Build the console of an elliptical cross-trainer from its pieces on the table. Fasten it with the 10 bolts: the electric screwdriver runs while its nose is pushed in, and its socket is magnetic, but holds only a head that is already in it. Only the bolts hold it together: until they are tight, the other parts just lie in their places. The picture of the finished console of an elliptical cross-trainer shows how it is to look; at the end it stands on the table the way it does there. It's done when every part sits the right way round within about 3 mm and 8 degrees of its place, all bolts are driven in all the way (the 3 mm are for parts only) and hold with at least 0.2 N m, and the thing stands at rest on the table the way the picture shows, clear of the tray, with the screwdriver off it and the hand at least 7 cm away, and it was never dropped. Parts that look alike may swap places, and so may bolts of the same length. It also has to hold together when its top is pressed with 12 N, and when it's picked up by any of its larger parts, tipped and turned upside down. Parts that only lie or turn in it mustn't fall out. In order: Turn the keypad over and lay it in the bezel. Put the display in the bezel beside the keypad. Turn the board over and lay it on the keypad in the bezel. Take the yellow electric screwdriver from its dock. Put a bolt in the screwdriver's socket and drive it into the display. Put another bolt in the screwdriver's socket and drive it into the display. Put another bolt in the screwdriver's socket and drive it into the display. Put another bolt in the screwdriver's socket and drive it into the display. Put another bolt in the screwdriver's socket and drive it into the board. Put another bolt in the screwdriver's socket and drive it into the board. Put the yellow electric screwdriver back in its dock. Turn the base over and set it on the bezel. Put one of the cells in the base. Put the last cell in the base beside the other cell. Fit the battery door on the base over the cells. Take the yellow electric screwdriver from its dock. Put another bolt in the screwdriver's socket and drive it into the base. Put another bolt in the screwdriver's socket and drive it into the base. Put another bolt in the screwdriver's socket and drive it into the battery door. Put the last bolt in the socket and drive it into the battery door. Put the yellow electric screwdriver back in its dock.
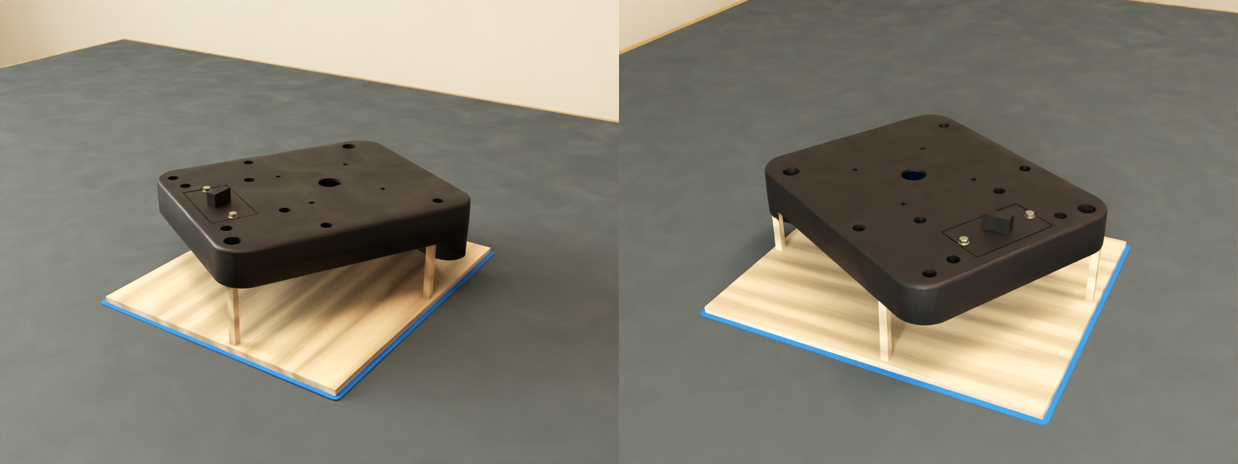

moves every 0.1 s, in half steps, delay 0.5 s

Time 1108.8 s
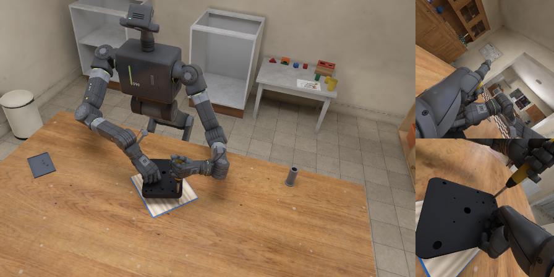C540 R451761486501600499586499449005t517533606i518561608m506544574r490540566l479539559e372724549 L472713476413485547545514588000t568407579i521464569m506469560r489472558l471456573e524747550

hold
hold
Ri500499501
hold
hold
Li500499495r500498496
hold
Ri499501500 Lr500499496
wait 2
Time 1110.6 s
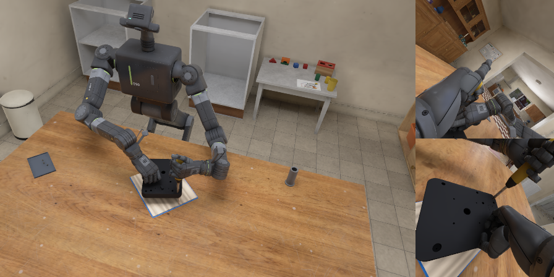C540 R451761486501600499586499449004t517533606i518561608m506544574r490540566l479539559e372724549 L472713476413485547545514588000t570407579i522464572m506470563r490474561l471455575e524747550

Ri500500501
hold
Ri500499500
hold
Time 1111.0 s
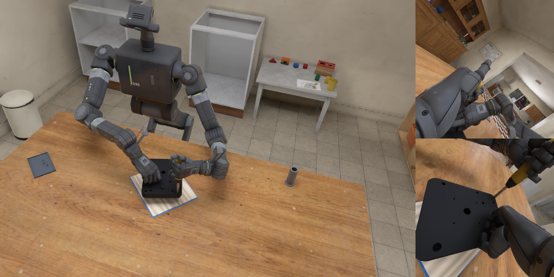C540 R451761486501600499586499449005t517533606i518561608m506544574r490540566l479539559e372724549 L472713476413484547545514588000t568407579i521465569m506470560r489473558l471456573e524747550

hold
hold
hold
hold
Ri500501501
hold
hold
Ri499500500
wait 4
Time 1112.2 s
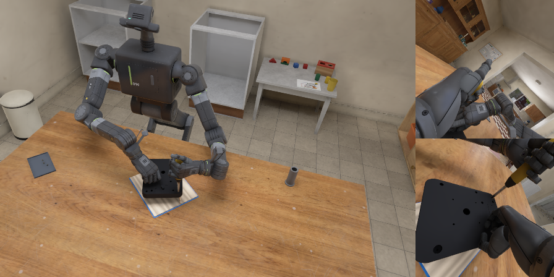C540 R451760486501600499586499449005t517533606i518561608m506544574r490540566l479539559e372724549 L471713476413484547545514588000t570407579i521464570m506470562r489474559l471456573e523748550

hold
hold
hold
hold
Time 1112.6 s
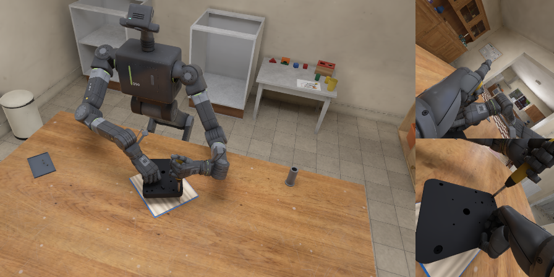C540 R451761486501600499586499449004t517533606i518561608m506544574r490540566l479539559e372724549 L472713476413484547545514588000t569407579i521464569m506470561r489473558l471456573e524747550

hold
hold
hold
hold
hold
Ri500501500
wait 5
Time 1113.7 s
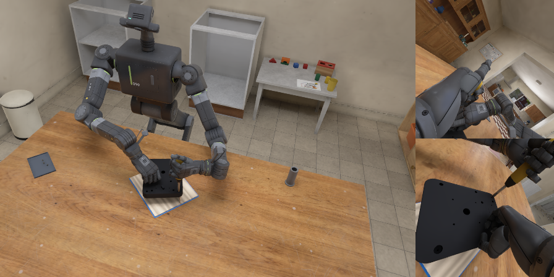C540 R451761486501600499586499449004t517533606i518561608m506544574r490540566l479539559e372724549 L472713476413484547545514588000t569407579i521464569m506470561r489473558l471456573e524747550

hold
Ri499500501
hold
hold
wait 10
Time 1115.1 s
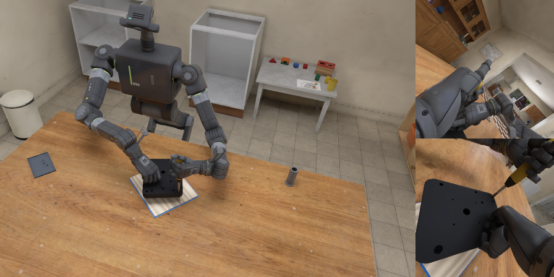C540 R451760486501600499586499449005t517533606i518561608m506544574r490540566l479539559e372724549 L472713476413484547545514588000t569407579i521464569m506470561r489473558l471456573e524747550

Li500499491
Ri500500499
hold
hold
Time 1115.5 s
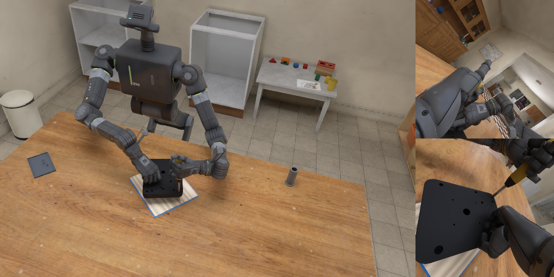C540 R451760486501600499586499449005t517533606i518561608m506544574r490540566l479539559e372724549 L472713476413486546544514588000t572409579i522465573m506471565r489475563l471454576e524747550

hold
Rt501500500i500500501
Lr500497493
hold
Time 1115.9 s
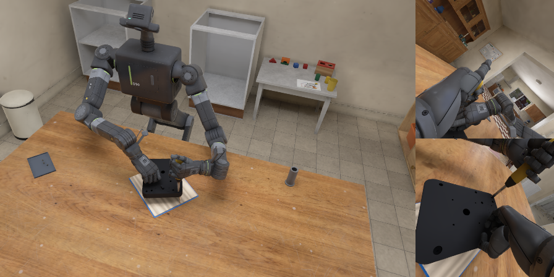C540 R450761486501600499586499449005t517533606i518561607m506544574r490540566l479539559e372724549 L472713476413484547545514588000t569407579i522464569m506470560r489473557l471455573e524748550

hold
L497496503500500500500
Lr499497495
L500498500
